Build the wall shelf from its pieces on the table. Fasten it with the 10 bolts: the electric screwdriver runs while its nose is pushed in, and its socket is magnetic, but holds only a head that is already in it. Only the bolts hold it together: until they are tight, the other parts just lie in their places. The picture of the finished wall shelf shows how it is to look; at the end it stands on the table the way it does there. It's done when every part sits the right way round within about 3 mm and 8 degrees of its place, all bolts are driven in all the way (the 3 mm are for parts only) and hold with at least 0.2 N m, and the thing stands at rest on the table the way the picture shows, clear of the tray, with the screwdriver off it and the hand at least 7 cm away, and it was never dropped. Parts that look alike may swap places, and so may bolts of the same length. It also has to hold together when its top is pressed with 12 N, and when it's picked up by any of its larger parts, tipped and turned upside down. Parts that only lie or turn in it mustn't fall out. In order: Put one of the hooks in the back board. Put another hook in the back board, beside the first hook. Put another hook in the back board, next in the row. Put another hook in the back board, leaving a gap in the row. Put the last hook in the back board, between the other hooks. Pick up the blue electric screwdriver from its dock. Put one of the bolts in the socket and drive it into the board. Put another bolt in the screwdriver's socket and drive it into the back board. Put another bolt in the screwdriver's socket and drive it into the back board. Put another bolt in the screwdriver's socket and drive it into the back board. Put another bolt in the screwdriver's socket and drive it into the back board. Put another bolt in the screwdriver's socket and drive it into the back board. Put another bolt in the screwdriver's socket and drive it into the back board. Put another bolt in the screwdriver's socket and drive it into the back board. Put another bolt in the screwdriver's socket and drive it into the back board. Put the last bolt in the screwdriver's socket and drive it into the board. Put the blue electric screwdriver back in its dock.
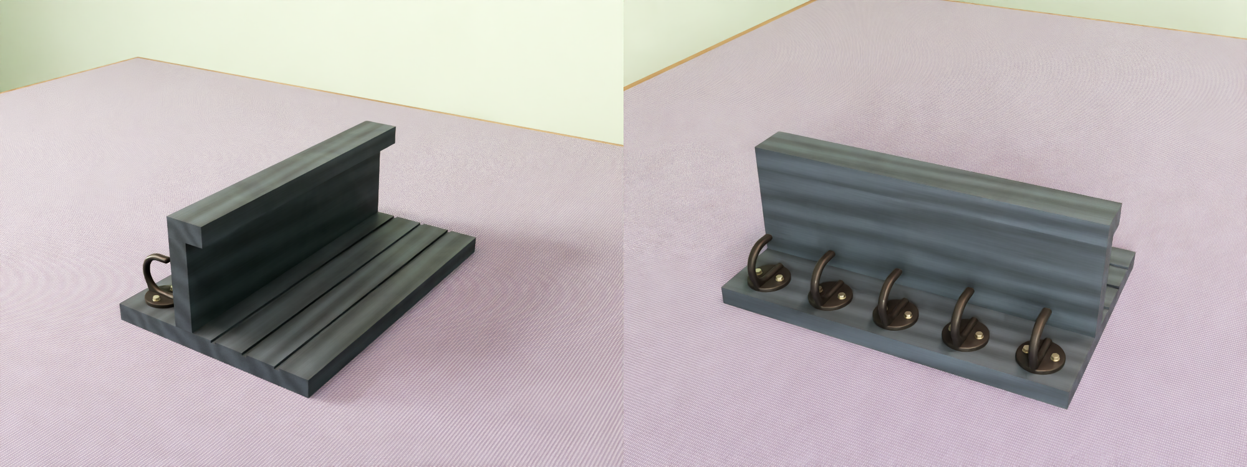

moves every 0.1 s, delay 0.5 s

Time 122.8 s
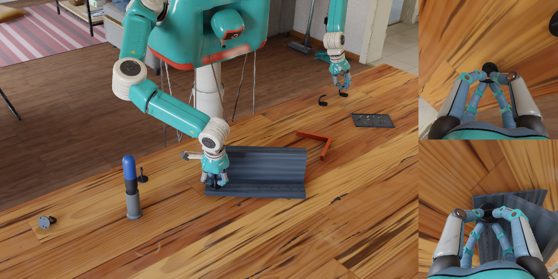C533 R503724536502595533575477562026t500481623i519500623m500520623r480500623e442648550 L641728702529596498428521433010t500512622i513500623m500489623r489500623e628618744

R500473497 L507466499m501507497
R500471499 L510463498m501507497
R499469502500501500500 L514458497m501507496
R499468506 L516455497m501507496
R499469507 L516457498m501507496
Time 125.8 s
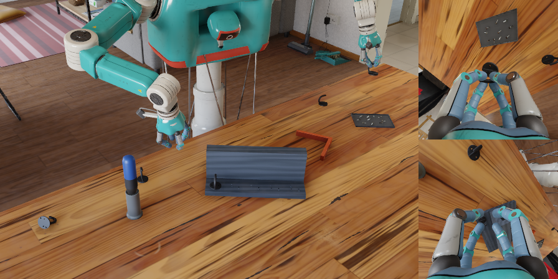C533 R470693542509595531588478542026t500481623i519500623m500520623r480500623e408631563 L654687664528596491415520452010t500512622i512500623m500489623r489500623e631597732

R488499504 L492499489i493501497m501507497r505501498e503503490 B497486418
R488499504500502500500 L492499490500502500500m502507497r505501498 B498484415
R490498505 L493498492i492501496m502507496r505501497 B498482412
R490499505500501500500 L492499494500501500500i492501496m502507496r505501497 B498480412
R492499503500501500500 L492498496500501500500i492501496m502507496r505501497 B498478410
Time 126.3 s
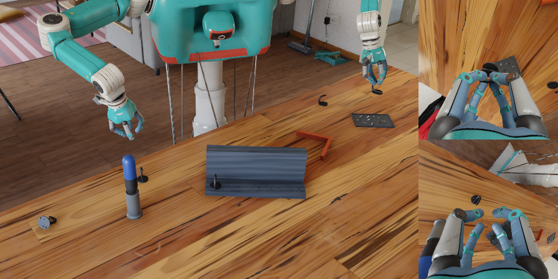C533 R435693557517595527596478516026t500481623i519500623m500520623r480500623e381629592 L645687624525596484405521477010t500512622i512500623m500489623r489500623e644601699

R493498503500501500500 L493498498500501500500i493501497m502507497r505501498 B498476408
R494498502 L494499499i493501497m502507497r505501498 B498473412
R496499500 L496499503i493501497m502507497r505501498 B498471416
R498499498500499500500 L499498505500499500500m502507497r505501498 B498469417
R498498498 L501498506m502507497r505501498 B498466420
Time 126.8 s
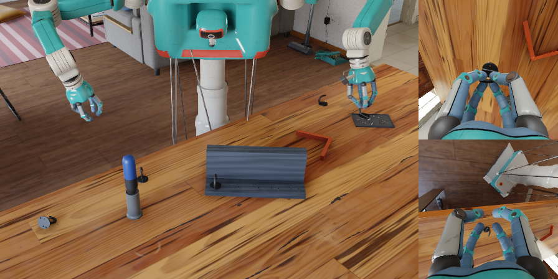C533 R399694586525595520596478484026t500481623i519500623m500520623r480500623e362626636 L620687582518596477403521509009t500512622i512500623m500489623r489500622e647604653

R498499496500498500500 L501499507500499500500m502507497r505501498 B497464428
R499499493500498500500 L504499509500498500500i492501496m502507496r505501497 B496462432
R499498495 L505498508i492501496m502507496r505501497 B496460428
R497498501 L499498504i492501496m502507496 B496457428
R496500501500499500500 L497498503500499500500i492501496m502507497r505501498 B496456435
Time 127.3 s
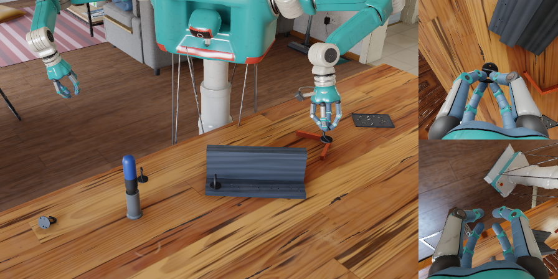C533 R375693626531595511585477453026t500481623i519500623m500520623r480500623e358626686 L582687548509596472411521541010t500512622i512500623m500489624r489500623e632604605

R498499495500498500500 L504499506500498500500i492501496m502507497r505501498 B496454444
R500497490500497500500 L512499507500497500500i492501496m502507497r505501498 B495451450
R498498490500497500500 L512499506500497500500i493501497m502507497r505501498 B495449455
R498499494 L508498506i493501497m502507497r505501498 B494448451
R497499501 L502498505i493501497m502507497r505501498 B495447456
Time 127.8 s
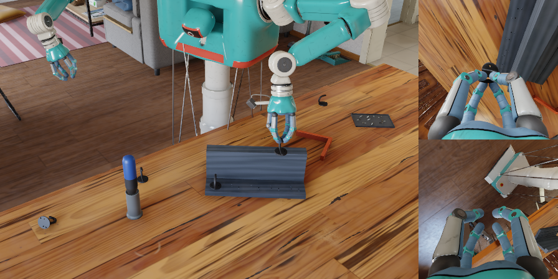C533 R365694660533595502571477433026t500481623i519500623m500520623r480500623e368627723 L546687533502596471425521563009t500512622i512500623m500489623r489500622e609603571

R497499494500498500500 L506498504500498500500i492501496m502507496 B496445467
R497498489500497500500 L512499505500497500500i492501496m502507496r505501498 B496443476
R498498483500496500500 L519499504500496500500i492501496m502507496r505501497 B495442487
R499497485500496501500 L519498505500496501500m502507497r505501498 B494441485
R502497496 L509497505500499501500i492501497m502507497r505501498 B495442473
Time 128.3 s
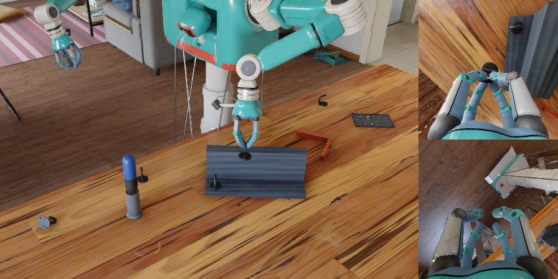C533 R364693683533594497559477423026t500481623i519500623m500520623r480500623e380628744 L522687528497596471436521574009t500512622i512500623m500489624r489500623e588601552

R502499510500502500500 L494498501500502500500i492501496m502507497r505501498 B496443468
R498501508 L491499499i492501496m502507496r505501497 B502442483
R499499489500498500500 L509499499500498500500i492501496m502508496r505501497 B512442493
R498498478500495500500 L522498500500495500500i493501496m502508496r505501497 B526442512
R495500469500494500500 L526499500500494500500i493501496m502507497r505501498 B536443522
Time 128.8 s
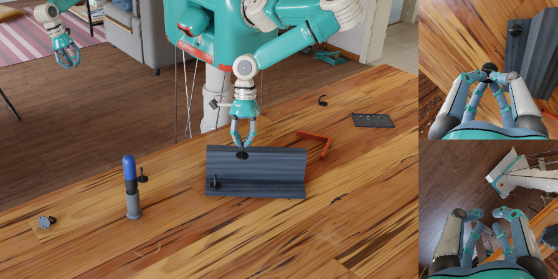C533 R364693683532595497560477423026t500481623i519500623m500520623r480500623e383630745 L522687530497596471435521573009t500512622i512500623m500489623r489500623e585597550

R495499474500495500500 L522500500500495499500i493501496m502507497r505501498 B545444522
R498498486 L514499501i493501496m502507496r505501498 B554445522
R500499494500499500500 L507498500500499500500i493501497m502507497r505501498 B561446522
R500500496 L503498498i493501497m502507497r505501498 B565447522
R501499496 Li493501497m502507497r505501498 B567449522
